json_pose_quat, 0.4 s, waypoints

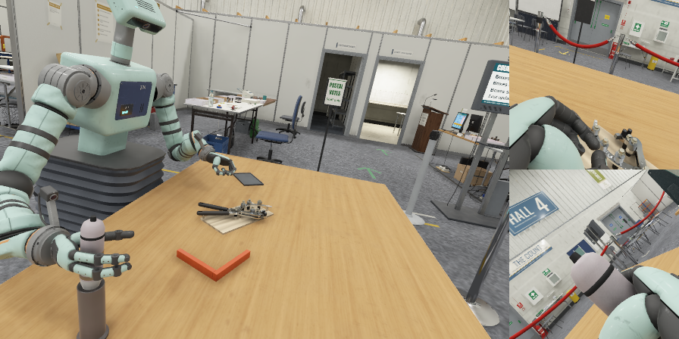R 490 -589 166, 86 50 6, 50 -86 7, 70, tips 13 -2 105, 17 81 105, 3 81 105. L 482 -16 107, 44 -74 -50, -86 -51 0, 0, tips 15 -31 91, 15 -47 92, 5 -36 62. Base. Camera 739 -944 449, -16 94 -30, 97 21 14
{"right": {"position": [0.490, -0.589, 0.166], "rotation": [0.166, -0.654, -0.202, -0.710], "gripper": 0.070, "thumb": [0.013, -0.002, 0.105], "index": [0.017, 0.081, 0.105], "middle": [0.003, 0.081, 0.105]}, "left": {"position": [0.482, -0.016, 0.107], "rotation": [0.248, 0.753, -0.430, 0.432], "gripper": 0.000, "thumb": [0.015, -0.031, 0.091], "index": [0.015, -0.047, 0.092], "middle": [0.005, -0.036, 0.062]}, "base": [0.000, 0.000, 0.000]}

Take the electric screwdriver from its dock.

{"right": {"position": [0.491, -0.588, 0.166], "gripper": 0.050, "thumb": [0.018, 0.009, 0.106], "index": [0.017, 0.056, 0.099], "middle": [0.003, 0.065, 0.101]}, "left": {"position": [0.482, -0.015, 0.107], "gripper": 0.001, "thumb": [0.014, -0.032, 0.090]}}
